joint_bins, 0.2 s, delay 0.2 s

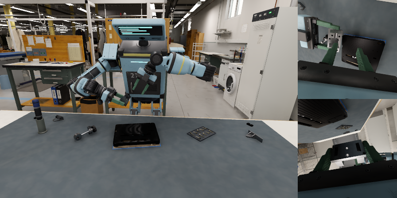R joints 64 48 -44 114 108 -55 130, 444 -83 936, 0 91 -40, -100 1 2, 75. L joints 109 30 -73 114 -87 77 -96, 428 3 1001, 0 -47 -88, 0 88 -47, 48. Torso joints 406. Base. Camera 1337 122 1271, -94 -6 -33, -7 100 1

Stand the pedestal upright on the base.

125 120 128 125 128 134 123 152 128 128 128 128 128 128 128 112 128 128 128 128
